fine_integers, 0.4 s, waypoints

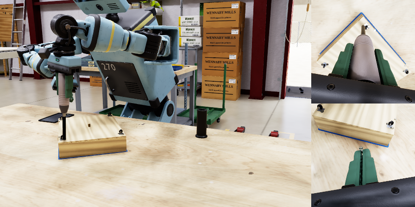R 397 -13 874, 32 77 -56, 94 -22 24, 2. L 656 310 980, 1 -10 -100, -1 -100 10, 33. Base. Camera 1254 1145 1168, -77 -60 -22, -61 79 -1
39735,-1297,87430,-18280,-16540,-11928,155,65605,30984,98045,30460,-211,141,3319,0,0,0

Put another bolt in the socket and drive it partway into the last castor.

39761,-1303,87455,-18278,-16537,-11929,0,65612,30936,97394,30479,-193,173,59,-1,1,2
